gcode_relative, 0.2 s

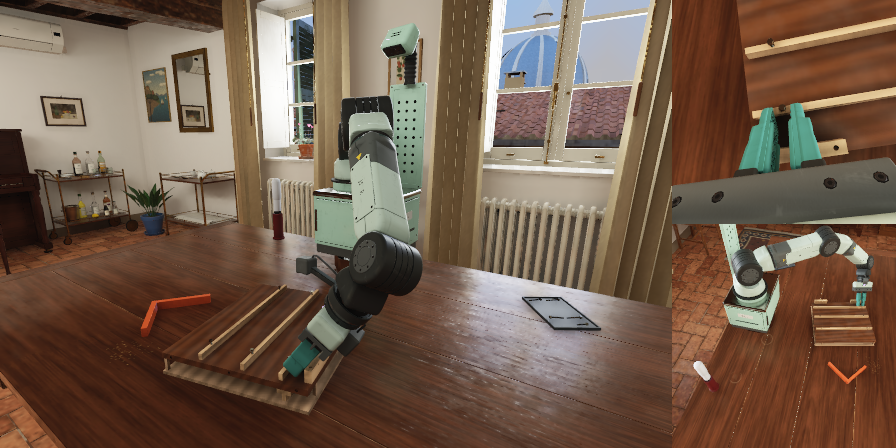R 554 199 59, 14 -59 -80, -97 -24 0, 16. Camera 928 534 406, -80 -55 -24, -57 82 -1

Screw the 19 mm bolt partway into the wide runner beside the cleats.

G91 G1 X-0.2 Y-0.6 Z2.6 A1.8 B0.5 C0.0 S19.5
